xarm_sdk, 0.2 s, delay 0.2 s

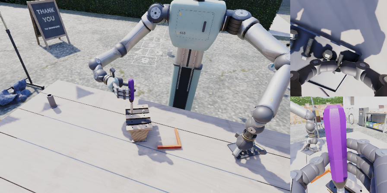R 569 -222 293, 34 94 0, 94 -34 1, 21, tips 0 -21 145, 23 18 146, 0 17 146, -23 17 146. L 524 392 7, -7 5 -100, 80 -59 -8, 4, tips 0 12 129, 23 -103 129, 0 -10 130, -23 -103 129. Base. Camera 1213 66 807, -75 -24 -61, -33 94 3
right.set_servo_cartesian([568.9, -222.3, 292.6, 85.6, -89.4, 164.4])
right.set_gripper_position(141)
right.move_thumb(0.0, -21.2, 144.6)
right.move_index(23.0, 17.8, 145.8)
right.move_middle(0.0, 17.5, 146.2)
right.move_ring(-23.0, 17.5, 146.2)
left.set_servo_cartesian([524.2, 391.7, 6.9, -175.2, 0.0, 53.6])
left.set_gripper_position(26)
left.move_thumb(0.0, 11.5, 128.7)
left.move_index(23.0, -102.8, 129.1)
left.move_middle(0.0, -10.0, 130.4)
left.move_ring(-23.0, -102.9, 128.9)
base.move(0.0, 0.0, 0.0)

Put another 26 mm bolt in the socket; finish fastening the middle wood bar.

right.set_servo_cartesian([568.8, -222.2, 293.2, 85.4, -89.4, 164.6])
right.set_gripper_position(40)
right.move_thumb(0.0, 9.3, 129.7)
right.move_index(23.0, 0.1, 138.6)
right.move_middle(0.0, 0.4, 139.2)
right.move_ring(-23.0, -0.6, 138.8)
left.set_servo_cartesian([523.6, 392.1, 6.2, -175.2, -0.1, 53.6])
left.set_gripper_position(0)
left.move_thumb(0.0, 7.0, 128.7)
left.move_index(23.0, -102.9, 129.2)
left.move_middle(0.0, -5.5, 130.4)
left.move_ring(-23.0, -102.2, 129.1)
base.move(-0.2, 0.0, 0.0)
